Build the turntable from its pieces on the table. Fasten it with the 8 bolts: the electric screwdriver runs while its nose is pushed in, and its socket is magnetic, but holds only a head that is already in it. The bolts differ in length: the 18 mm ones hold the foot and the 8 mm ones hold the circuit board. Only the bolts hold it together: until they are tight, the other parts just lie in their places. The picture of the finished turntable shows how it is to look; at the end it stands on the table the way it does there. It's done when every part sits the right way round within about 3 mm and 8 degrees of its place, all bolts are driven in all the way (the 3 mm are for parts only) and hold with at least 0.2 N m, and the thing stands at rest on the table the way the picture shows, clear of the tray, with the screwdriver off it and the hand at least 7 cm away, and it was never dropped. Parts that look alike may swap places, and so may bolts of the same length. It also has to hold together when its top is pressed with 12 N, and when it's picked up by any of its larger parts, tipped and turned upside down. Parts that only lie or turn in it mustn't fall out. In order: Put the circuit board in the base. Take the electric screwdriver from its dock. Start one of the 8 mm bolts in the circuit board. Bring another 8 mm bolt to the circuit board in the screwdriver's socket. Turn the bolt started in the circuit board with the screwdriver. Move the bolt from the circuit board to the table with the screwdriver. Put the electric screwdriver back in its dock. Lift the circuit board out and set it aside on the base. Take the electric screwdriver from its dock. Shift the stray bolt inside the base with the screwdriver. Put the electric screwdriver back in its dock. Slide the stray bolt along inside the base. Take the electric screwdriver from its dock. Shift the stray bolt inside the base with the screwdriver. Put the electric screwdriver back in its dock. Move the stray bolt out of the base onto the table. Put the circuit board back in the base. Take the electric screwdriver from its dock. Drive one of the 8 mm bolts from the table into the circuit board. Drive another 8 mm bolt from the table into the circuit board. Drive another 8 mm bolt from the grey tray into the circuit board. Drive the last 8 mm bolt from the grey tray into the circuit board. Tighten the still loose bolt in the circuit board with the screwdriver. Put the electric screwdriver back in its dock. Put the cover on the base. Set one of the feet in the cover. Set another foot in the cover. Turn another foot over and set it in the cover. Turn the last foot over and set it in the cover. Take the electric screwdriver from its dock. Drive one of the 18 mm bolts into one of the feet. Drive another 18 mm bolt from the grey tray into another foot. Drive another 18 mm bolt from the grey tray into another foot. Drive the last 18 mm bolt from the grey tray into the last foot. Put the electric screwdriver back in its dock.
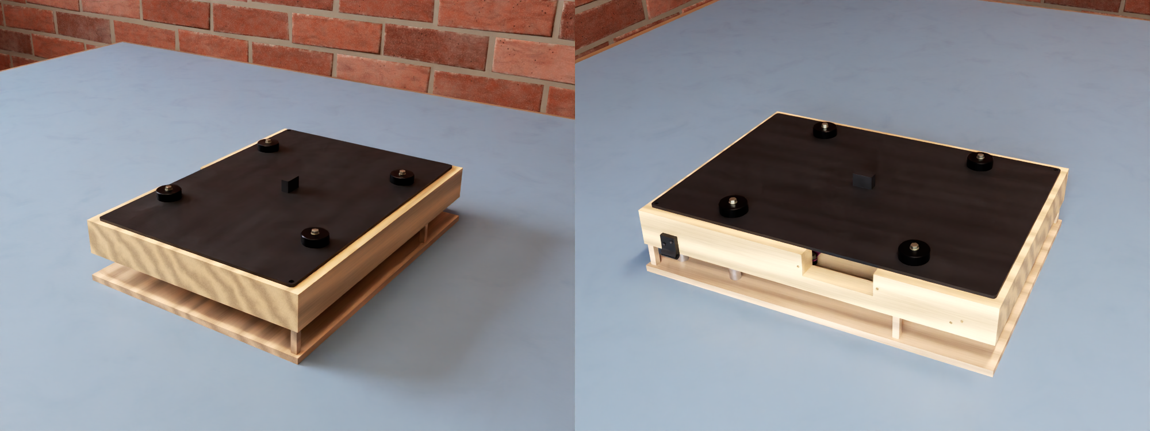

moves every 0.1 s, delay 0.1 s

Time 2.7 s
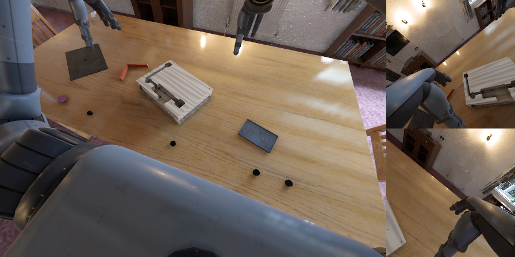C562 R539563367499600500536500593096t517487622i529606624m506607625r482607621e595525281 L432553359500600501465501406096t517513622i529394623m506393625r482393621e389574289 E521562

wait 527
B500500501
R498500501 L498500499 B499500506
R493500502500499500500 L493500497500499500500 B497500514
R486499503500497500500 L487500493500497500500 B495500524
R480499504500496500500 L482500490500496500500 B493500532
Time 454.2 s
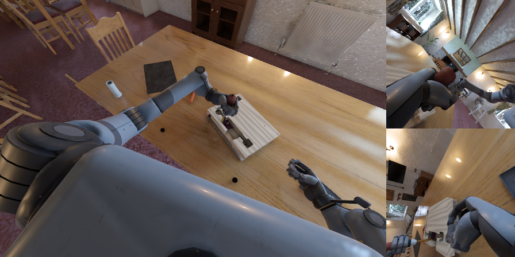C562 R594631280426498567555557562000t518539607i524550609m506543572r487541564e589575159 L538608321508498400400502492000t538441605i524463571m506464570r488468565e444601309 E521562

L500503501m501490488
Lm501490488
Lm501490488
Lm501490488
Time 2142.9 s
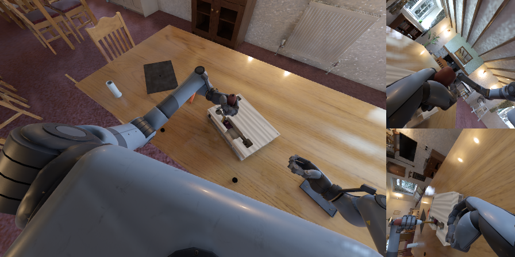C562 R595631282409497541533553578000t517539607i524550609m506544572r487541564e595582169 L539609322508501400400500492000t538442605i524463570m506464570r488468565e451607302 E521562

Li500493486m501492488r500490491
Li500493486m501492488r500490491
Li500493486m501492488r500490491
Li500493486m501492488r500490491
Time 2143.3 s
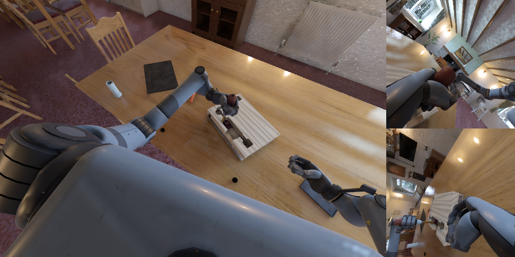C562 R595631282409497541533553578000t517539607i524550609m506544572r487541564e595582169 L539609322508501400400500492000t538442605i524463570m506464570r488468565e451607302 E521562

Li500493486m501492488r500490491
Li500493486m501492488r500490491
Li500493486m501492488r500490491
Li500493486m501492488r500490491
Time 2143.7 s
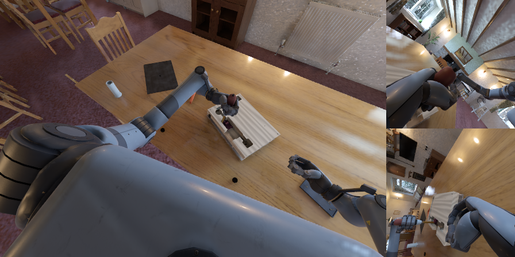C562 R595631282409497541533553578000t517539607i524550609m506544572r487541564e595582169 L539609322508501400400500492000t538442605i524463570m506464570r488468565e451607302 E521562

Li500493486m501492488r500490491
Li500493486m501492488r500490491
Li500493486m501492488r500490491
Li500493486m501492488r500490491
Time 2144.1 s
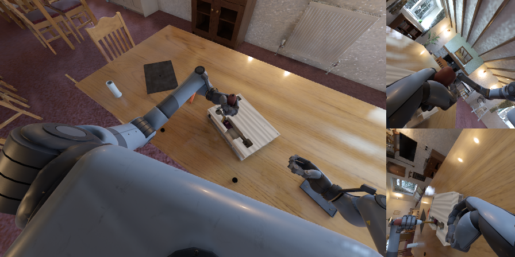C562 R595631282409497541533553578000t517539607i524550609m506544572r487541564e595582169 L539609322508501400400500492000t538442605i524463570m506464570r488468565e451607302 E521562

Li500493486m501492488r500490491
Li500493486m501492488r500490491
Li500493486m501492488r500490491
Li500493486m501492488r500490491
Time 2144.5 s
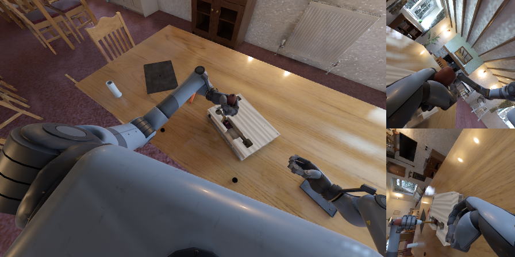C562 R595631282409497541533553578000t517539607i524550609m506544572r487541564e595582169 L539609322508501400400500492000t538442605i524463570m506464570r488468565e451607302 E521562

Li500493486m501492488r500490491
Li500493486m501492488r500490491
Li500493486m501492488r500490491
Li500493486m501492488r500490491
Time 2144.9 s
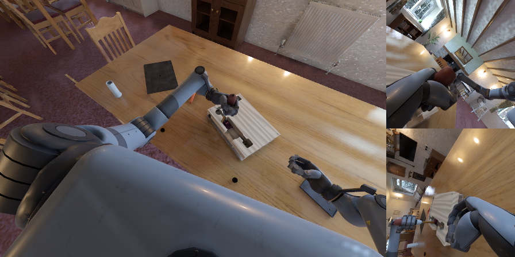C562 R595631282409497541533553578000t517539607i524550609m506544572r487541564e595582169 L539609322508501400400500492000t538442605i524463570m506464570r488468565e451607302 E521562

Li500493486m501492488r500490491
Li500493486m501492488r500490491
Li500493486m501492488r500490491
Li500493486m501492489r500490491
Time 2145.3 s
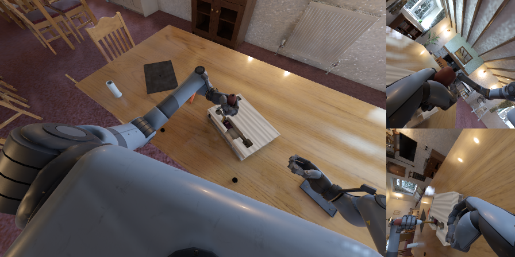C562 R595631282409497541533553578000t517539607i524550609m506544572r487541564e595582169 L539609322508501400400500492000t538442605i524463570m506464570r488468565e451607302 E521562

Li500493486m501492489r500490491
Li500493486m501492489r500490491
Li500493486m501492488r500490491
Li500493486m501492488r500490491
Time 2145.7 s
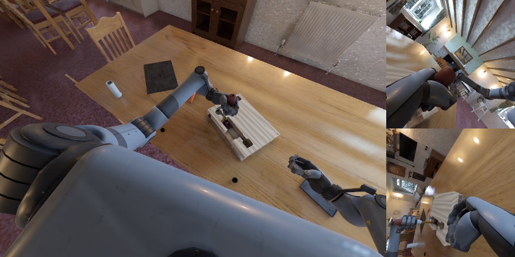C562 R595631282409497541533553578000t517539607i524550609m506544572r487541564e595582169 L539609322508501400400500492000t538442605i524463570m506464570r488468565e451607302 E521562

Li500493486m501492488r500490490
Li500493486m501492488r500490490
Li500493486m501492488r500490491
Li500493486m501492488r500490491
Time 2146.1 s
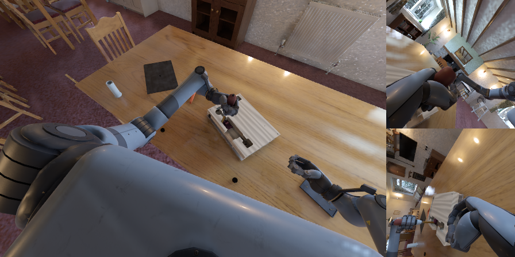C562 R595631282409497541533553578000t517539607i524550609m506544572r487541564e595582169 L539609322508501400400500492000t538442605i524463570m506464570r488468564e451607302 E521562

Li500493486m501492488r500490491
Li500493486m501492488r500490491
Li500493486m501492488r500490491
Li500493486m501492488r500490491
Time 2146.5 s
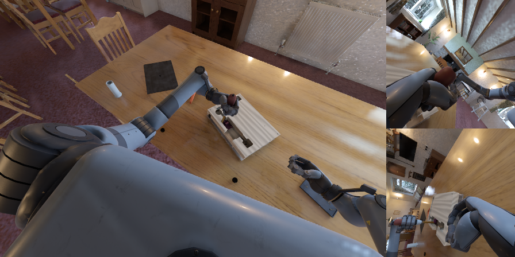C562 R595631282409497541533553578000t517539607i524550609m506544572r487541564e595582169 L539609322508501400400500492000t538442605i524463570m506464570r488468565e451607302 E521562

Li500493486m501492488r500490491
Li500493486m501492488r500490491
Li500493486m501492488r500490490
Li500493486m501492488r500490490
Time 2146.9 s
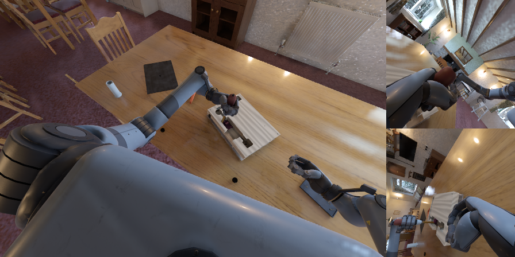C562 R595631282409497541533553578000t517539607i524550609m506544572r487541564e595582169 L539609322508501400400500492000t538442605i524463570m506464570r488468565e451607302 E521562

Li500493486m501492488r500490491
Li500493486m501492488r500490491
Li500493486m501492488r500490491
Li500493486m501492488r500490491
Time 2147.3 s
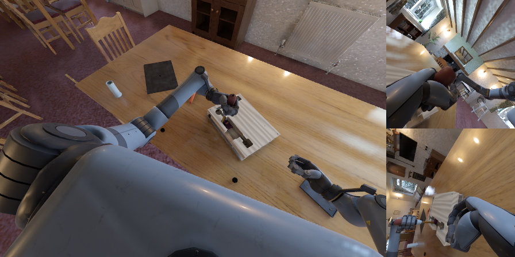C562 R595631282409497541533553578000t517539607i524550609m506544572r487541564e595582169 L539609322508501400400500492000t538442605i524463570m506464570r488468565e451607302 E521562

Li500493486m501492488r500490491
Li500493486m501492488r500490491
Li500493486m501492488r500490491
Li500493486m501492488r500490491
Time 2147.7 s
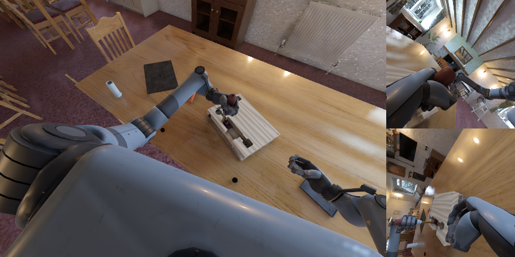C562 R595631282409497541533553578000t517539607i524550609m506544572r487541564e595582169 L539609322508501400400500492000t538442605i524463570m506464570r488468565e451607302 E521562

Li500493486m501492488r500490490
Li500493486m501492488r500490490
Li500493486m501492488r500490490
Li500493486m501492488r500490491
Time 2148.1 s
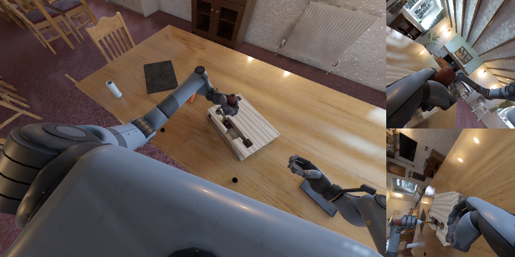C562 R595631282409497541533553578000t517539607i524550609m506544572r487541564e595582169 L539609322508501400400500492000t538442605i524463570m506464570r488468564e451607302 E521562

Li500493486m501492488r500490491
Li500493486m501492488r500490491
Li500493486m501492488r500490491
Li500493486m501492488r500490491
Li500493486m501492488r500490491
Li500493486m501492488r500490491
Li500493486m501492488r500490491
Li500493486m501492488r500490491
Li500493486m501492488r500490491
Li500493486m501492488r500490490
Li500493486m501492488r500490490
Rt500499500i500501500m500500501r500500501 Li500493486m501492488r500490491
Rt500496500i501506500m500500502 L499501500i500493486m501492488r500490491
Rt500494500i501509500m500500502r500499502 L499498501i500493486m501492488r500490491
Rt500494500i501509500m500500502 L500495501i500493486m501492488r500490491
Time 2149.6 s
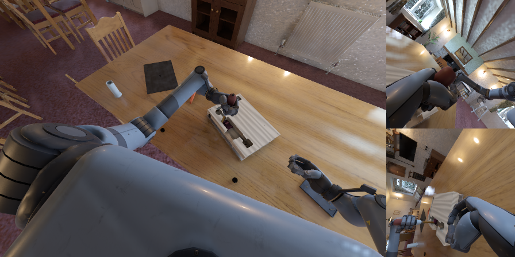C562 R595631282409497541533553578000t517536607i525555609m506544574r487541565e595582169 L539608322508501400400500492000t538442605i524463570m506464570r488468565e451606302 E521562

L500489501i500493486m501492488r500490490
L501481499i500493486m501492488r500490490
R501500498500497498500 L500475499i500493486m501492488r500490490
R502501498499494496500 L500469501i500493486m501492488r500490490
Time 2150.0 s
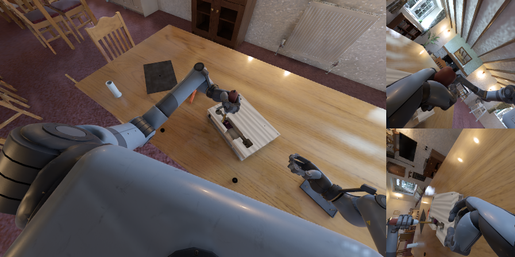C562 R595631281408498539532553578003t517532607i525560609m506544575r487540566e596582169 L539601322508499400400500492000t538442605i524463570m506464570r488468565e451606302 E521562

R505502499499488493500 L500464502i500493486m501492488r500490490
R508504499498481489500 L499463501i500493486m501492488r500490490
R512505498499476486500 L499468500i500493486m501492488r500490490
R513505496500474485500 L499478500i500493486m501492488r500490490
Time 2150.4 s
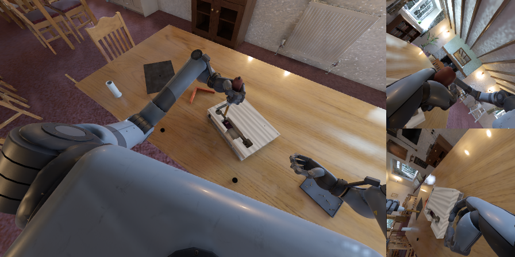C562 R598633279402513514518550584004t517532607i525561609m506544575r487540566e604581177 L539586323508499400400500492000t538442605i524463570m506464570r488468565e449604305 E521562

R513505496501473484500 L500489500i500493486m501492488r500490490
R512505496503472484500 Li500493486m501492488r500490491
R511505496505473484500 Li500493486m501492488r500490491
R510506495506473485500e514495524 L499499500i500493486m501492488r500490490
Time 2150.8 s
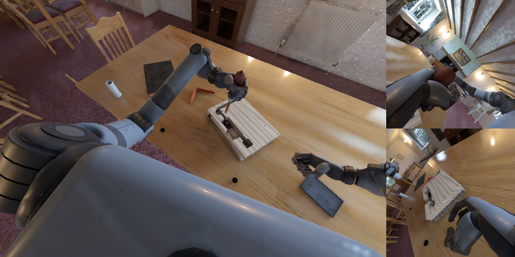C562 R604636276410536475493545589004t517532607i525561609m506544575r487540566e612580190 L539584323508499400400500492000t538442605i524463570m506464570r488468565e449604305 E521562

R509506494507473486500 Li500493486m501492488r500490490
R509506495509473486500 Li500493486m501492488r500490490
R509507494511473487500 Li500493486m501492488r500490490
R509506493511473489500 Li500493486m501492488r500490490
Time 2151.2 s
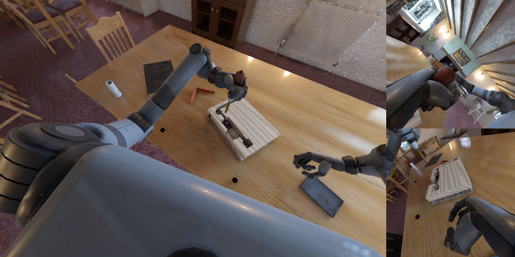C562 R609640272436558449465537586004t517532607i525561609m506544575r487540566e616579198 L539583323508499400400500492000t538442605i524463570m506464570r488468565e449604305 E521562

R509506493512473491500 Li500493486m501492488r500490490
R509506493514473492500 Li500493486m501492488r500490490
R508507492515472493500 Li500493486m501492488r500490490
R509507492515473494500 Li500493486m501492487r500490491
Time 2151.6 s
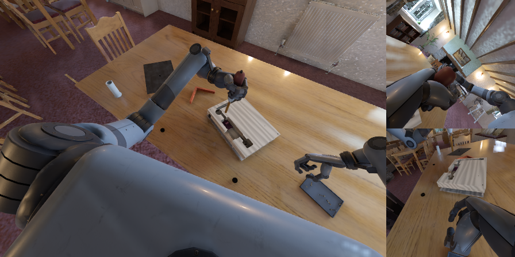C562 R615644269468576443435526572004t517532607i525561609m506544575r487540566e617579201 L539583323508499400400500492000t538442605i524463570m506464570r488468564e449604305 E521562

R510507492515473496500 Li500493486m501492487r500490491
R510507490515473498500 Li500493486m501492488r500490491
R510507490516473500500 Li500493486m501492488r500490490
R510507491516473501500 Li500493486m501492488r500490490
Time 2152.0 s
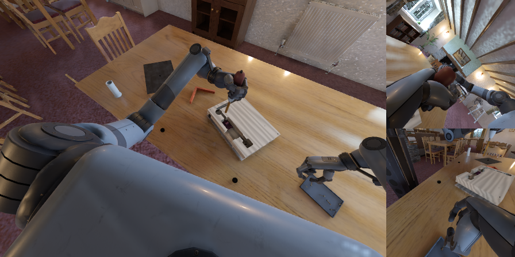C562 R620648265492589455412514545004t517532607i525561609m506544575r487540566e617578199 L539583323508499400400500492000t538442605i524463570m506464570r488468565e449604305 E521562

R510506491515474503500 Li500493486m501492488r500490490
R511506491514476504500 Li500493486m501492488r500490490
R509506493510481503500 Li500493486m501492488r500490491
R505504495506488502500 Li500493486m501492488r500490491
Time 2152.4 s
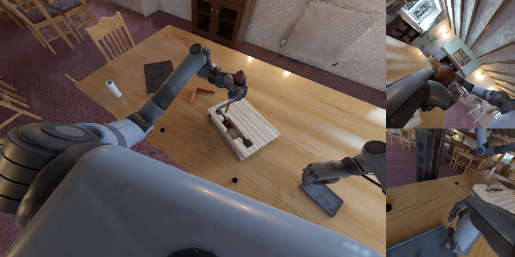C562 R625651263500596472401504516004t517532607i525561609m506544575r487540566e617578198 L539583323508499400400500492000t538442605i524463570m506464570r488468564e449604305 E521562

R502502497503493501500 Li500493486m501492488r500490491
Li500493486m501492488r500490490
R500499500500500500500 Li500493486m501492488r500490490
Li500493486m501492488r500490490
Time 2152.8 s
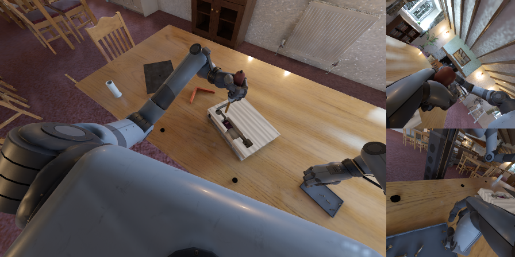C562 R626651262501597476400502507004t517532607i525561609m506544575r487540566e616578199 L539583323508499400400500492000t538442605i524463570m506464570r488468565e449604305 E521562

Li500493486m501492488r500490490
Li500492486m501492488r500490491
Li500492486m501492488r500490491
Li500493486m501492488r500490491
Li500493486m501492488r500490490
Li500493486m501492488r500490490
Li500493486m501492488r500490490
Li500492486m501492488r500490490
Li500492486m501492488r500490491
Li500493486m501492488r500490491
Li500493486m501492488r500490491
Li500493486m501492488r500490490
Li500493486m501492488r500490490
Li500493486m501492488r500490490
Li500492486m501492488r500490490
Li500492486m501492488r500490491
Li500493486m501492488r500490491
Li500493486m501492488r500490491
Li500493486m501492488r500490490
Li500493486m501492488r500490490
Li500493486m501492488r500490490
Li500492486m501492488r500490490
Li500492486m501492488r500490491
Li500493486m501492488r500490491
Li500493486m501492488r500490491
Li500493486m501492488r500490490
Li500493486m501492488r500490490
Li500492486m501492488r500490490
Li500492486m501492488r500490490
Li500493486m501492488r500490491
Li500493486m501492488r500490491
Li500493486m501492488r500490491
Li500492486m501492488r500490490
Li500492486m501492488r500490490
Li500493486m501492488r500490490
Li500493486m501492488r500490490
Li500493486m501492488r500490490
Li500492486m501492488r500490491
Li500492486m501492488r500490491
Li500493486m501492488r500490491
Li500493486m501492488r500490490
R500502499500502500500t500502500i500499500 Li500493486m501492489r500490490
R500505498500505500500t501505499i500497499m500500498r500501499 Li500492486m501492489r500490490
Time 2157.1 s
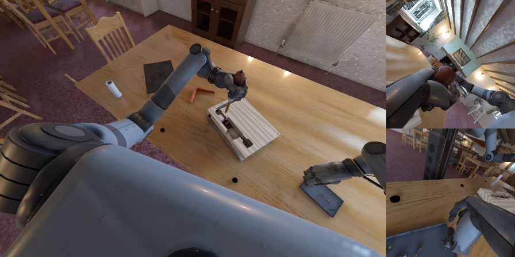C562 R626651262500597476400502508004t517532607i525561609m506544575r487540566e616579198 L539583323508499400400500492000t538442605i524463570m506464570r488468565e449604305 E521562

R501509497500510500500t501507498i500495498m500500497r500500497 Li500492486m501492489r500490491
R502513497500514500500t501506497i500495497m500500497 Li500493486m501492488r500490490
R502515497500514500500t499498501i500501501m500500502r500500502 Li500493486m501492488r500490490
R501513498501510500500r500500503 Li500493486m501492488r500490490
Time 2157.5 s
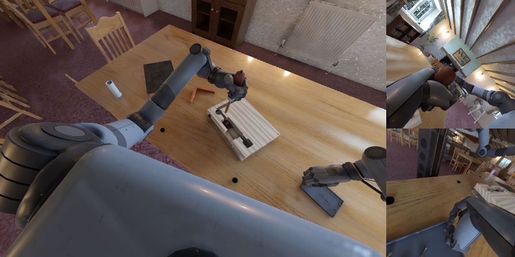C562 R626655261497597476402502522000t518538606i525556607m506544572r487540564e615580197 L539583323508499400400500492000t538442605i524463570m506464570r488468565e449604305 E521562

R501510499501506500500m500500502 Li500493486m501492488r500490490
R502506499 Li500492486m501492488r500490491
R503503499t500499500 Li500492486m501492488r500490491
R504502499 Li500493486m501492488r500490490
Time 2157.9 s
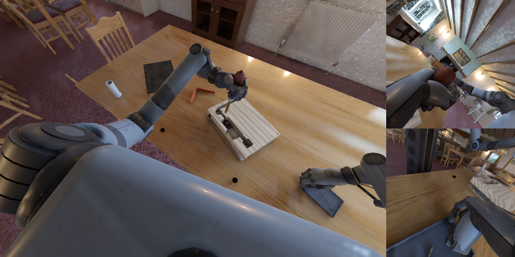C562 R627660260494597477405502532000t517535608i525559609m506544575r487540567e614582196 L539583323508499400400500492000t538442605i524463570m506464570r488468565e449604305 E521562

R506502499 Li500493486m501492488r500490490
R507501499 Li500493486m501492488r500490490
R506499499 Li500493486m501492488r500490490
R505499499 Li500493486m501492488r500490490
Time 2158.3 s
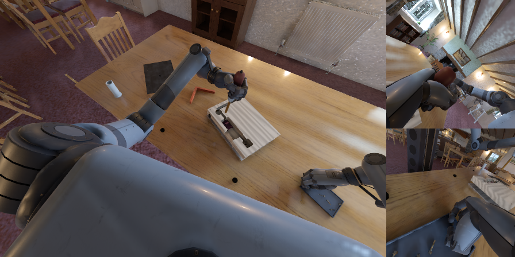C562 R630661260494597477405502532000t517534607i525559609m506544575r487540567e614582197 L539583323508499400400500492000t538442605i524463570m506464570r488468565e449604305 E521562

R504498499500499499500 Li500493486m501492488r500490490
R502496500500497500500 Li500492486m501492488r500490490
R500492502500493500500e504494505 Li500492486m501492488r500490491
R497490503500486500500 Li500493486m501492488r500490491
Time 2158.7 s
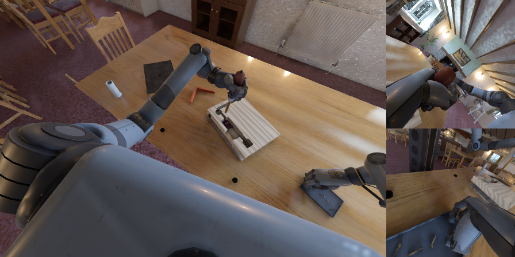C562 R631660260495597477404502528000t517534607i525559609m506544575r487540567e615581198 L539583323508499400400500492000t538442605i524463570m506464570r488468565e449604305 E521562

R496488503500479500500 Li500493486m501492488r500490490
R495488503499473500500 Li500493486m501492488r500490490
R495489504500471500500 Li500493486m501492488r500490490
R495490504500473500500 Li500493486m501492488r500490490
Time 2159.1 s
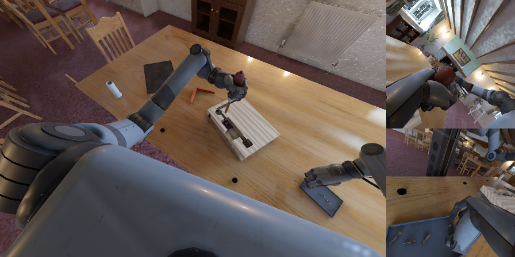C562 R630655262503597477400502494000t517534607i525559609m506544575r487540567e617580203 L539584323508499400400500492000t538442605i524463570m506464570r488468565e449604305 E521562

R496491503500478500500e508489511 Li500492486m501492488r500490490
R497493502500485500500 Li500492486m501492488r500490490
R499496501500492500500e504493505 Li500493486m501492488r500490490
R499499500 Li500493486m501492488r500490490
